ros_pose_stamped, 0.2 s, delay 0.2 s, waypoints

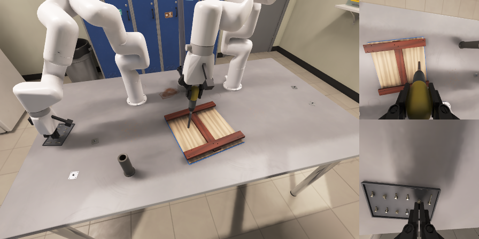R 295 -734 44, -2 -14 -99, 99 -11 0, 2. L 446 -72 287, 6 -12 -99, 8 -99 12, 34. Camera 940 -231 658, -69 14 -71, 22 98 -2
right_pose: {position: {x: 0.2951, y: -0.7337, z: 0.0443}, orientation: {x: 0.745, y: 0.664, z: -0.052, w: 0.046}}
right_gripper: {position: 0.0017}
left_pose: {position: {x: 0.4461, y: -0.0716, z: 0.2875}, orientation: {x: 0.997, y: 0.040, z: 0.027, w: 0.061}}
left_gripper: {position: 0.0343}

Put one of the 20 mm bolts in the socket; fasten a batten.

right_pose: {position: {x: 0.3103, y: -0.6898, z: 0.0758}, orientation: {x: 0.727, y: 0.685, z: -0.036, w: -0.001}}
right_gripper: {position: 0.0000}
left_pose: {position: {x: 0.4082, y: -0.1308, z: 0.3208}, orientation: {x: 0.975, y: 0.113, z: 0.057, w: 0.182}}
left_gripper: {position: 0.0000}
